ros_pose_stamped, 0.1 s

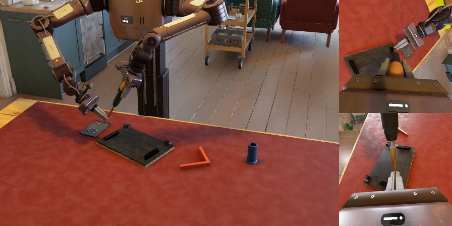R 455 -31 137, 0 78 -62, 100 0 0, 2. L 456 61 278, 0 -50 -87, -66 -65 37, 34. Base. Camera 1922 746 1007, -85 -27 -46, -30 95 -1
right_pose: {position: {x: 0.4554, y: -0.0306, z: 0.1371}, orientation: {x: -0.635, y: -0.638, z: -0.309, w: 0.307}}
right_gripper: {position: 0.0019}
left_pose: {position: {x: 0.4557, y: 0.0611, z: 0.2781}, orientation: {x: 0.904, y: -0.342, z: 0.092, w: 0.241}}
left_gripper: {position: 0.0341}
base: {forward: 0.0000, left: 0.0000, turn_left: 0.000}

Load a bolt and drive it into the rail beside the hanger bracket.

right_pose: {position: {x: 0.4554, y: -0.0307, z: 0.1374}, orientation: {x: -0.635, y: -0.638, z: -0.309, w: 0.307}}
right_gripper: {position: 0.0000}
left_pose: {position: {x: 0.4557, y: 0.0600, z: 0.2773}, orientation: {x: 0.905, y: -0.337, z: 0.092, w: 0.243}}
left_gripper: {position: 0.0001}
base: {forward: 0.0000, left: 0.0002, turn_left: 0.000}
